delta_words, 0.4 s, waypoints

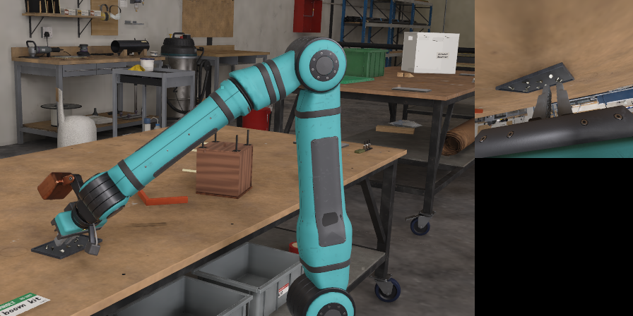R -398 517 1411, -55 65 52, -69 0 -72, 12. Base. Camera 555, 1 21 98, 100 -3 0

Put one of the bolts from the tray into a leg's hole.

R right 1 down 22 near 3 tipaway 4 tipleft 4 B500500500
